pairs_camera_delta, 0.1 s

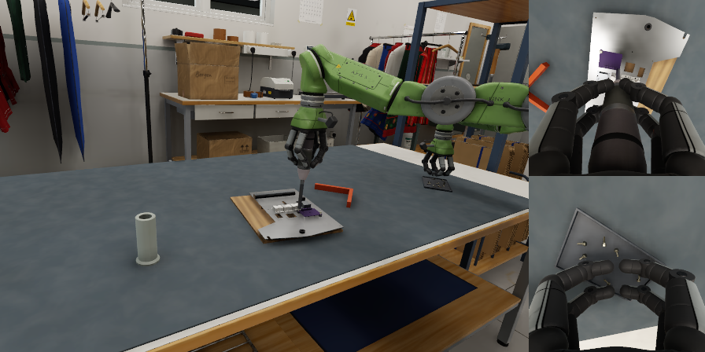R 677 -2 1308, -2 95 32, -21 -32 92, 5, tips 18 -11 130, 18 11 131, -18 11 131, -18 -11 131. L 110 -37 893, -7 95 31, -85 11 -52, 5, tips 20 10 144, 18 -12 144, -18 -13 144, -18 16 145. Base. Camera 404, 6 -95 -31

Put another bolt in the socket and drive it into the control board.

R: position x=+0 y=+0 z=+0 grip=+1 thumb thumb_x=+0 thumb_y=+0 thumb_z=+0 index index_x=+0 index_y=+1 index_z=+0 middle middle_x=+0 middle_y=+0 middle_z=+0 ring ring_x=+0 ring_y=+1 ring_z=+0 | L: position x=+0 y=-2 z=+0 rotation rx=+0.1 ry=+0.0 rz=+0.0 grip=-5 thumb thumb_x=-2 thumb_y=-14 thumb_z=-7 index index_x=+0 index_y=+24 index_z=-13 middle middle_x=+0 middle_y=+25 middle_z=-13 ring ring_x=+0 ring_y=-27 ring_z=-14 | base forward=+0 left=+0 turn_left=+0.0
